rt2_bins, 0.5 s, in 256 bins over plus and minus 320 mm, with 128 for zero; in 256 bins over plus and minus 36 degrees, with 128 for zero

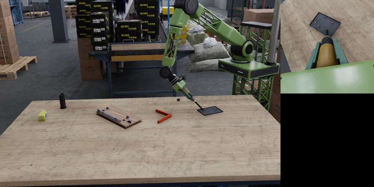R 687 201 93, -48 55 -69, 76 65 -1, 34. Base. Camera 1763 1705 845, -39 -85 -37, -90 43 -3

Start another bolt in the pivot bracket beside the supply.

0 126 131 128 128 128 128 196 128 128 128
